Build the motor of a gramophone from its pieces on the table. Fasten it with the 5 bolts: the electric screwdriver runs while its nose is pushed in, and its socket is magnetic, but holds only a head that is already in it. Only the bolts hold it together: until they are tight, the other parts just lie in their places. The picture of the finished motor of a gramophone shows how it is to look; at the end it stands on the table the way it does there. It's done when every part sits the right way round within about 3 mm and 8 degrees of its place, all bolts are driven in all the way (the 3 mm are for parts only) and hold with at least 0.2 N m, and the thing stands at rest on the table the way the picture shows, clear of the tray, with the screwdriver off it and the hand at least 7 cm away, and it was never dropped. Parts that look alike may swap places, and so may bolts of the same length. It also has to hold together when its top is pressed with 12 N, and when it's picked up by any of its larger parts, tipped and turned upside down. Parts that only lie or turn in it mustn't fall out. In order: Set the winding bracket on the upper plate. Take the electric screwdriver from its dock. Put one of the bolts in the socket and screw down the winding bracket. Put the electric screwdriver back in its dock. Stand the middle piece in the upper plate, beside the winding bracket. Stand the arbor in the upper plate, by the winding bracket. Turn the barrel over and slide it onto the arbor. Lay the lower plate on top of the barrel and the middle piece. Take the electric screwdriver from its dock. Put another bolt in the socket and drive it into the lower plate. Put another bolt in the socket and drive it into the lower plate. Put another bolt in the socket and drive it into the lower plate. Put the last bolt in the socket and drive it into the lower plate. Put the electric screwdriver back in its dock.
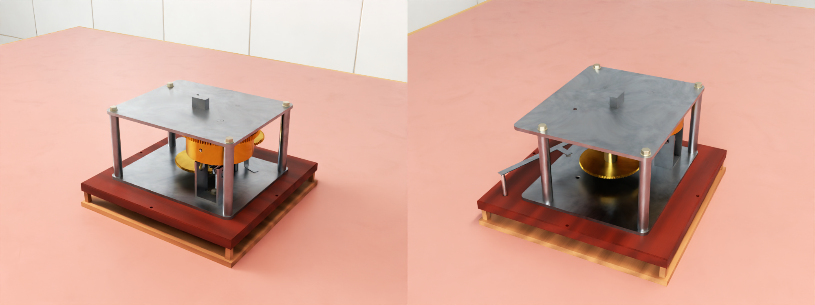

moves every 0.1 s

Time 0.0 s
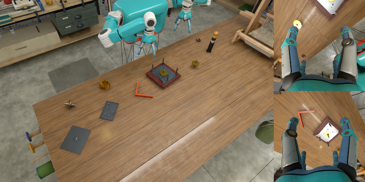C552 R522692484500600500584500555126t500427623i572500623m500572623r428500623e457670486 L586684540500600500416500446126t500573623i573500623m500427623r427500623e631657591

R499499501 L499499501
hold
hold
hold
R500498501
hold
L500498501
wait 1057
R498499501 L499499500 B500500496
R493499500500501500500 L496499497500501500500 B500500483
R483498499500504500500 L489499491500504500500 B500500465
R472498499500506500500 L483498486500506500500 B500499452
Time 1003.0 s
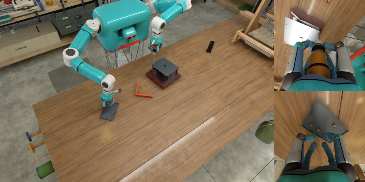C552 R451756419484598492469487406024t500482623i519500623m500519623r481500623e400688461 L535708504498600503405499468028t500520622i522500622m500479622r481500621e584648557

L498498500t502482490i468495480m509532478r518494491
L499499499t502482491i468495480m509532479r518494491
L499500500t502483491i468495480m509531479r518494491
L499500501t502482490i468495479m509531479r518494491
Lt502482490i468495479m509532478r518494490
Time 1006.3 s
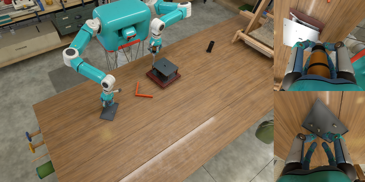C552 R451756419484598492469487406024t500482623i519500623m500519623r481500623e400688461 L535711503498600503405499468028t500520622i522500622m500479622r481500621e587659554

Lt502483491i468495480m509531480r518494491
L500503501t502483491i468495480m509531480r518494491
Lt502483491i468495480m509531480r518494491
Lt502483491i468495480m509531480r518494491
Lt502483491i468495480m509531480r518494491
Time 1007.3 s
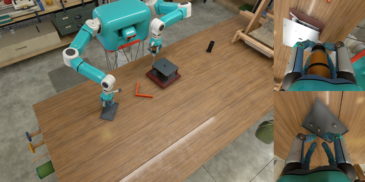C552 R451756419484598492469487406024t500482623i519500623m500519623r481500623e400688461 L535711503498600502405499468028t500520622i522500622m500479622r481500621e587659554

L500503501t502483491i468495480m509531479r518494491
Lt502483491i468495480m509531480r518494491
Lt502483491i468495480m509531480r518494491
Lt502483491i468495480m509531480r518494491
L500503501t502483491i468495480m509531480r518494491
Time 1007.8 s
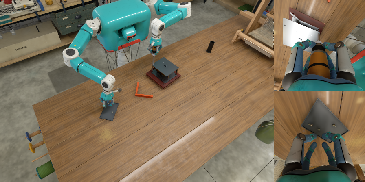C552 R451756419484598492469487406024t500482623i519500623m500519623r481500623e400688461 L535711503498600502405499468028t500520622i522500622m500479622r481500621e587660554

Lt502483491i468495480m509531480r518494491
Lt502483491i468495480m509531480r518494491
Lt502483491i468495480m509531480r518494491
L500503501t502483491i468495480m509531480r518494491
Lt502483491i468495480m509531480r518494491
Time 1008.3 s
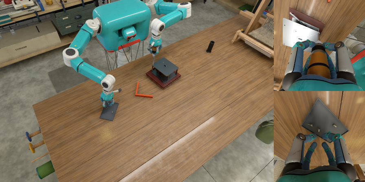C552 R451756419484598492469487406024t500482623i519500623m500519623r481500623e400688461 L535712503498600502405499468028t500520622i522500622m500479622r481500621e587660554

Lt502483491i467495479m509531480r518494491
L500503502t502482491i470494482m509531480r518494491
Lt502482491i470494482m509531480r518494491
L500503501t502482491i470494482m509531480r518494491
Lt502482490i469495481m509531479r518494490
Lt502482491i469495481m509531480r518494491
Lt502482491i469495481m509531480r518494491
L500504501t502482491i470495482m509531480r518494491
Lt502482491i470495482m509531480r518494491
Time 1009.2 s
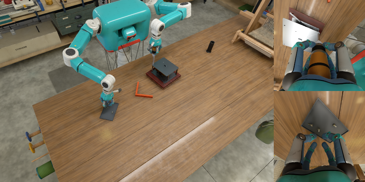C552 R451756419484598492469487406024t500482623i519500623m500519623r481500623e400688461 L535712503498600502405499468028t500520622i522500622m500479622r481500621e587660554

Lt502482491i469495481m509531480r518494491
Lt502482491i469495481m509531480r518494491
Lt502482491i469495481m509531480r518494491
Lt502482491i470495481m509531480r518494491e505535493
Lt502482491i470495482m509531480r518494491
Lt502482491i470495482m509531480r518494491
Lt502482490i469495480m509531479r518494490
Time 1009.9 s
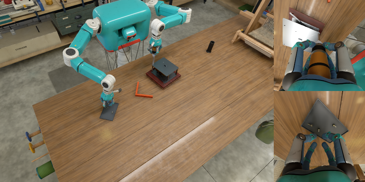C552 R451756419484598492469487406024t500482623i519500623m500519623r481500623e400688461 L535712503498600502405499468028t500520622i522500622m500479622r481500621e588668552

L500503502t502482490i469495480m509531479r518494490
Lt502482491i470495482m509531480r518494491
Lt502482490i470495482m509530480r518494491
L500503501t502482490i470495481m509530480r518494491
Lt502482490i469495481m509530480r518494491
Lt502482490i469495481m509530480r518494491
Lt502482490i470495481m509530480r518494491
Lt502482490i470495481m509530480r518494491
Lt502482490i470495481m509530480r518494491
Lt502482490i469495481m509530480r518494491
Lt502482490i469495481m509530480r518494491
Lt502482490i470495481m509530480r518494491
Lt502482490i470495481m509530480r518494491
Lt502482490i470495481m509530480r518494491
Lt502482490i469495481m509530480r518494491
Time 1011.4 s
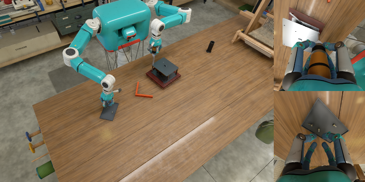C552 R451756419484598492469487406024t500482623i519500623m500519623r481500623e400688461 L535712503498600502405499468028t500520622i522500621m500479621r481500621e588668552

Lt502482490i469495481m509530480r518494491
Lt502482490i470495481m509530480r518494491
Lt502482490i470495481m509530480r518494491
Lt502482490i470495481m509530480r518494491
Lt502482490i469495481m509530480r518494491
Lt502482490i469495481m509530480r518494491
Lt502482490i470495481m509530480r518494491
Lt502482490i470495481m509530480r518494491
Lt502482490i470495481m509530480r518494491
Lt502482490i469495481m509530480r518494491
Lt502482490i469495481m509530480r518494491
Lt502482490i470495481m509530480r518494491
Lt502482490i470495481m509530480r518494491
Lt502482490i469495481m509530480r518494491
Lt502482490i469495481m509530480r518494491
Lt502482490i470495481m509530480r518494491
Lt502482490i470495481m509530480r518494491
L500502501t502482490i469495481m509530480r518494491
L500496501t502482490i469495481m509530480r518494491
L499489501t502482490i469495481m509530480r518494491
L499483501t502482490i470495481m509530480r518494491
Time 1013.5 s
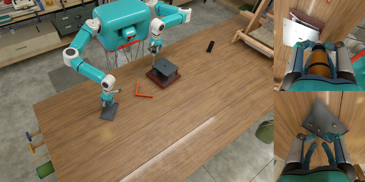C552 R451756419484598492469487406024t500482623i519500623m500519623r481500623e400688461 L535711503498600503405499468028t500520622i522500622m500479622r481500621e588667552

L499475501t502482490i468495480m509531480r518494491
L499479502t502482490i468495479m509531480r518494490
L499486501t502482490i468495479m509531480r518494490
L500492500t502482490i469495480m509530480r518494490
Lt502482490i469495480m509530480r518494490
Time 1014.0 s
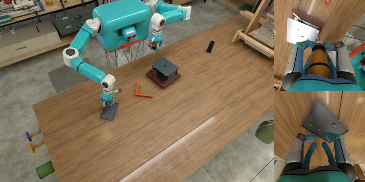C552 R451756419484598492469487406024t500482623i519500623m500519623r481500623e400688461 L535703503498600503405499468028t500520622i522500622m500479622r481500621e586663552

Lt502482490i469495480m509531480r518494491
Lt502482490i468495480m509531480r518494491
Lt502482490i468495480m509531480r518494491
Lt502482490i469495480m509531480r518494491
Lt502482490i469495480m509531480r518494490
Lt502482490i469495480m509531480r518494491
Lt502482490i468495480m509531480r518494491
Lt502482490i468495480m509531480r518494491
Lt502482490i468495480m509531480r518494491
Lt502482490i469495480m509531480r518494490
Lt502482490i469495480m509531480r518494490
Lt502482490i468495480m509531480r518494491
Lt502482490i468495480m509531480r518494491
Lt502482490i469495480m509531480r518494491
Lt502482490i469495480m509531480r518494490
Lt502482490i468495480m509531480r518494491
Lt502482490i468495480m509531480r518494491
Lt502482490i468495480m509531480r518494491
Lt502482490i469495480m509531480r518494490
Lt502482490i469495480m509530480r518494490
Lt502482490i468495480m509531480r518494491
Lt502482490i468495480m509531480r518494491
Lt502482490i468495480m509531480r518494491
Lt502482490i469495480m509530480r518494490
Lt502482490i469495480m509530480r518494490
Lt502482490i468495480m509531480r518494491
Lt502482490i468495480m509531480r518494491
Lt502482490i468495480m509531480r518494491
Lt502482490i469495480m509530480r518494490
Lt502482490i469495480m509530480r518494490
Lt502482490i468495480m509531480r518494491
Lt502482490i468495480m509531480r518494491
Lt502482490i468495480m509531480r518494491
Lt502482490i469495480m509530480r518494490
Lt502482490i469495480m509530480r518494490
Lt502482490i468495479m509531480r518494490
Lt502482490i468495480m509531480r518494491
Lt502482490i469495480m509531480r518494491
Lt502482490i469495480m509530480r518494490
Lt502482490i468495480m509530481r518494491
Lt502482490i468495479m509531480r518494490
Lt502482490i468495480m509531480r518494491
Lt502482490i469495480m509531480r518494490
Lt502482490i469495480m509530481r518494491
Lt502482490i468495480m509530481r518494491
Lt502482490i468495479m509531480r518494490
Lt502482490i468495480m509531480r518494491
Lt502482490i469495480m509531480r518494490
Lt502482490i469495480m509530481r518494491
Lt502482490i468495480m509530481r518494491
Lt502482490i468495479m509531480r518494490
Lt502482490i468495479m509531480r518494490
Lt502482490i469495480m509531480r518494490
Lt502482490i469495480m509530481r518494491
Lt502482490i468495480m509530481r518494491
Lt502482490i468495479m509531480r518494490
Lt502482490i468495479m509531480r518494490
Lt502482490i469495480m509531480r518494490
Lt502482490i469495480m509530481r518494491
Lt502482490i468495480m509530481r518494491
Lt502482490i468495479m509531480r518494490
Lt502482490i468495479m509531480r518494490
Lt502482490i468495480m509531481r518494491
Lt502482490i469495480m509530481r518494491
Lt502482490i468495480m509531480r518494491
Lt502482490i468495479m509532479r518494490
Lt502482490i468495479m509532479r518494490
Lt502482490i468495480m509531480r518494491
Lt502482490i468495480m509531480r518494491
Lt502482490i468495480m509531480r518494491
Lt502482490i468495479m509531479r518494490
Lt502482490i468495479m509531479r518494490
Lt502482490i468495480m509531480r518494491
Lt502482490i468495480m509531480r518494491
Lt502482490i468495480m509531480r518494491
Lt502482490i468495479m509531479r518494490
Lt502482490i468495479m509531479r518494490
Lt502482490i468495480m509531480r518494491
Lt502482490i468495480m509531480r518494491
Lt502482490i468495480m509531480r518494491
Lt502482490i468495479m509531479r518494490
Lt502482490i468495479m509531479r518494490
Lt502482490i468495480m509531480r518494491
Lt502482490i468495480m509531480r518494491
Lt502482490i468495480m509531480r518494491
Lt502482490i468495479m509531479r518494490
Lt502482490i468495479m509531479r518494490
Lt502482490i468495480m509531480r518494491
Lt502482490i468495480m509531480r518494491
Lt502482490i468495480m509531480r518494491
Lt502482490i468495479m509531479r518494490
Lt502482490i468495479m509531479r518494490
Lt502482490i468495480m509531480r518494491
Lt502482490i468495480m509531480r518494491
Lt502482490i468495480m509531480r518494491
Lt502482490i468495479m509531479r518494490
Lt502482490i468495479m509531479r518494490
Lt502482490i468495480m509531480r518495491
Lt502482490i468495480m509531480r518495491
Lt502482490i468495480m509531480r518495491
Lt502482490i468495479m509531479r518495490
Lt502482490i468495479m509531479r518495490
Lt502482490i468495480m509531480r518495491
Lt502482490i468495480m509531480r518495491
Lt502482490i468495480m509531480r518495491
Lt502482490i468495479m509531479r518495490
Lt502482490i468495479m509531479r518495490
Lt502482490i468495480m509531480r518495491
Lt502482490i468495480m509531480r518495491
Lt502482490i468495480m509531480r518495491
Lt502482490i468495479m509531480r518495490
Lt502482490i468495479m509531480r518495490
Lt502482490i468495480m509531480r518495491
Lt502482490i468495480m509531480r518495491
Lt502482490i468495480m509531480r518495491
Lt502482490i468495479m509531480r518495490
Lt502482490i468495479m509531480r518495490
Lt502482490i468495480m509531480r518495491
Lt502482490i468495480m509531480r518495491
Lt502482490i468495480m509531480r518495491
Lt502482490i468495479m509531480r518495490
Lt502482490i468495479m509531480r518495490
Lt502482490i468495479m509531480r518495490
Lt502482490i468495480m509531480r518495491
Lt502482490i468495480m509531480r518495491
Lt502482490i468495480m509531480r518495491
Lt502482490i468495479m509531480r518495490
Lt502482490i468496479m509531480r518495490
Lt502482490i468496479m509531480r518495490
Lt502482490i468495480m509531480r518495491
Lt502482490i468495480m509531480r518495491
Lt502482490i468496480m509531480r518495491
Lt502482490i468496479m509531480r518495490
Lt502482490i468496479m509531480r518495490
Lt502482490i468496479m509531480r518495490
Lt502482490i468496480m509531480r518495491
Lt502482490i468496480m509531480r518495491
Lt502482490i468496480m509531480r518495491
Lt502482490i468496479m509531480r518495490
Lt502482490i468496479m509531480r518495490
Lt502482490i468496479m509531480r518495490
Lt502482490i468496480m509531480r518495491
Lt502482490i468496480m509531480r518495491
Lt502482490i468496480m509531480r518495491
Lt502482490i468496479m509531480r518495490
Lt502482490i468496479m509531480r518495490
Lt502482490i468496479m509531480r518495490
Lt502482490i468496480m509531480r518495491
Lt502482490i468496480m509531480r518495491
Lt502482490i468496479m509531480r518495490
Lt502482490i468496479m509531480r518495490
Lt502482490i468496479m509531480r518495490
Lt502482490i468496480m509531480r518495491
Lt502482490i468496480m509531480r518495491
Lt502482490i468496479m509531480r518495490
Lt502482490i468496479m509531480r518495491
Lt502482490i468496479m509531480r518495490
Lt502482490i468496479m509531480r518495490
R499499501 Lt502482490i468496479m509531480r518495490
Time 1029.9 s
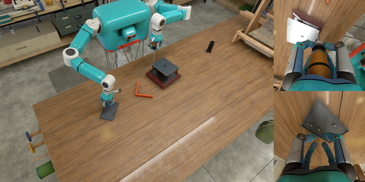C552 R451756419484598492469487406024t500482623i519500623m500519623r481500623e400688461 L535702503498600503405499468028t500520622i522500622m500479622r481500621e586663552

R498505500 Lt502482490i468496480m509531480r518495491
R496514499500501501500 Lt502482490i468496480m509531480r518495491
R495519499 Lt502482490i468496479m509531480r518495490
R495520499499501500500 Lt502482490i468496479m509531480r518495491
R495516500499501500500 Lt502482490i468496479m509531480r518495490
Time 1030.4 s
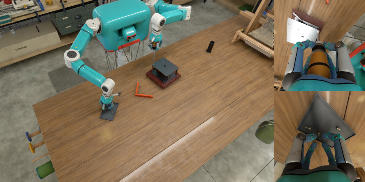C552 R449765418483598492468486406024t500482623i519500623m500519623r481500623e400691461 L535702503498600503405499468028t500520622i522500622m500479622r481500621e586663552

R497510500 Lt502482490i468496479m509531480r518495490
R498504500 Lt502482490i468496479m509531480r518495490
Lt502482490i468496480m509531480r518495491
R499499501 Lt502482490i468496480m509531480r518495491
Lt502482490i468496479m509531480r518495491
Lt502482490i468496479m509531480r518495491
Lt502482490i468496479m509531480r518495490
Lt502482490i468496479m509531480r518495490
Lt502482490i468496479m509531480r518495490
Lt502482490i468496479m509531480r518495490
Lt502482490i468496480m509531480r518495491
Lt502481490i468496480m509531480r518495491
Lt502481490i468496479m509531480r518495491
Lt502482490i468496479m509531480r518495490
Lt502481490i468496479m509531480r518495490
Lt502481490i468496479m509531480r518495490
Lt502481490i468496479m509531480r518495490
Lt502481490i468496479m509531480r518495491
Lt502481490i468496479m509531480r518495491
Lt502481490i468496480m509531480r518495491
Lt502481490i468496479m509531480r518495490
Lt502481490i468496479m509531480r518495491
Lt502481490i468496479m509531480r518495491
Lt502481490i468496479m509531480r518495491
Lt502481490i468496479m509531480r518495490
R499500500 Lt502481490i468496479m509531480r518495490
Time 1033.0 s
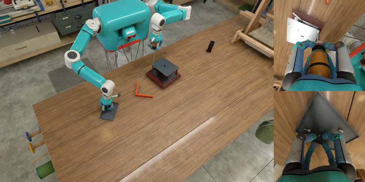C552 R449768418483598492467486406024t500482623i519500623m500519623r481500623e400693461 L535702503498600503405499468028t500520622i522500622m500479622r481500621e586663552

Lt502481490i468496479m509531480r518495491
R499501501 Lt502481490i468496479m509531480r518495491
Rt500505500i495500500m500495500r505500500 Lt502481490i468496479m509531480r518495491
Lt502481490i468496479m509531480r518495491
R499500500i495500500m500495500r505500500 Lt502481490i468496479m509531480r518495491
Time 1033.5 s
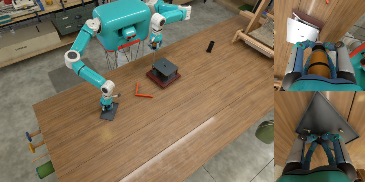C552 R449768418483598491467486406017t500485623i516500623m500516623r484500623e401693461 L535702503498600503405499468028t500520622i522500622m500479622r481500621e586663552

R499501500t500504500i495500500m500495500r505500500 Lt502481490i468496479m509531480r518495491
Rt500504500i495500500m500495500r505500500 Lt502481490i468496479m509531480r518495491
Rt500504500i496500500m500495500r505500500 Lt502481490i468496479m509531480r518495491
Rt500504501i496500501m500495500r506500500 Lt502481490i468496479m509531480r518495491
Rt500504501i496500501m500494500r506500500 Lt502481490i468496479m509531480r518495491
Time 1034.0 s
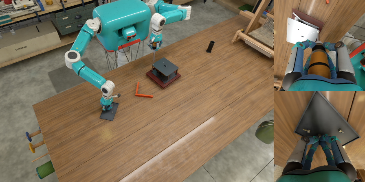C552 R449768418483598491467486406005t500492623i509500623m500510623r491500624e401694461 L535702503498600503405499468028t500520622i522500622m500479622r481500621e586663552

Rt500504500i496500500m500494499r506500499 Lt502481490i468496479m509531480r518495491
R498501501t500505499i494500499m500494499r506500499 Lt502481490i468496479m509531480r518495491
Rt500510494i486500492m500486491r515500491 Lt502481490i468496479m509531480r518495491
Rt500518488i474500482m500474481r527500480 Lt502481490i468496479m509531480r518495491
Rt500525481i466500470m500465469r536500468 Lt502481490i468496479m509531480r518495491
